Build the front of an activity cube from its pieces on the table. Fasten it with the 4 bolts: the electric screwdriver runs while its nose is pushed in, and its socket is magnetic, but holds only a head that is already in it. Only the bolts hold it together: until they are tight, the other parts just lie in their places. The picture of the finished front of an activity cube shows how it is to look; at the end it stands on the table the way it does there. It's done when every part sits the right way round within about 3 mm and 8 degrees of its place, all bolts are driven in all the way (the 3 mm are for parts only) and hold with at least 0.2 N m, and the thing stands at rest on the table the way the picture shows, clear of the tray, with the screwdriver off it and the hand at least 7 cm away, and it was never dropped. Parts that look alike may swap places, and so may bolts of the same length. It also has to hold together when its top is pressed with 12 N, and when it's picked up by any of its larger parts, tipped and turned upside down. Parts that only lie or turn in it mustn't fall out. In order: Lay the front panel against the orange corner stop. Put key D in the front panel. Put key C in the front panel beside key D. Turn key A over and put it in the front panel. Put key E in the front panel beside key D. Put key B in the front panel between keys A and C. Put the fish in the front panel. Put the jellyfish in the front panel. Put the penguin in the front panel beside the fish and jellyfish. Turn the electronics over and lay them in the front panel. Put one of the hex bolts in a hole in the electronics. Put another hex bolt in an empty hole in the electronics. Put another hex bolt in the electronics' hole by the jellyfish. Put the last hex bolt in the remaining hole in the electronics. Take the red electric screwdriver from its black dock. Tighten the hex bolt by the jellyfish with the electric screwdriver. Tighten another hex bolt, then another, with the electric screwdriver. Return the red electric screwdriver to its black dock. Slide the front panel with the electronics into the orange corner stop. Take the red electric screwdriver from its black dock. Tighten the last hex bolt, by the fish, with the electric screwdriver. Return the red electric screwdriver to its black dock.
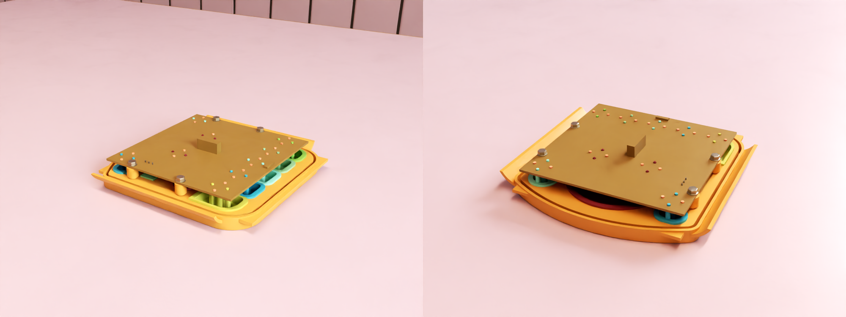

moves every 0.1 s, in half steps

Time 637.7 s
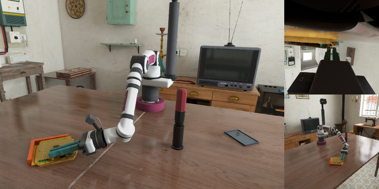C517 R426594385405527485515498401006

hold
R498500499
R501500498
hold
hold
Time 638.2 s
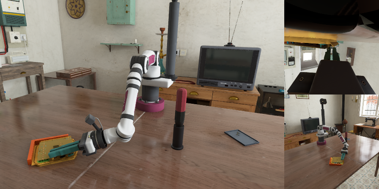C517 R426594385405527485515498401006

R499502502
hold
R500502500
hold
hold
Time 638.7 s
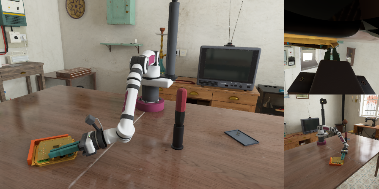C517 R426595385405527485515498401006

hold
hold
hold
hold
hold
